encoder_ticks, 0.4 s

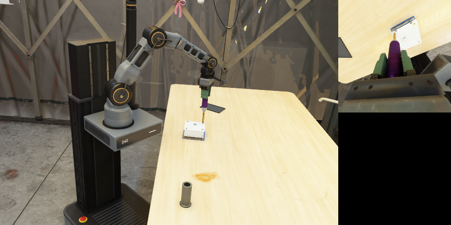R joints -70 29 92 -1 60 47, 226 461 990, 2 0 -100, 40 -92 0, 32. Torso joints 494. Base. Camera 1265 -820 1613, -65 63 -41, 68 73 5
1246,2373,3091,2031,2726,2585,32,494,0,0,2048

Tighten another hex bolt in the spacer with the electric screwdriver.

1246,2378,3091,2030,2723,2586,1,493,0,0,2048
